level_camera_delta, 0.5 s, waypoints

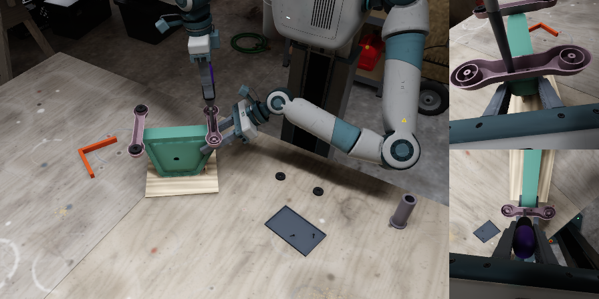R -38 643 887, 12 99 -3, 2 3 100, 33. L -56 845 892, -82 57 -6, -7 0 100, 47. Base. Camera 976, 0 70 72, 100 0 0

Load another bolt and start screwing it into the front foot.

R500496500501500501467 L501503500500500500490 B500500500
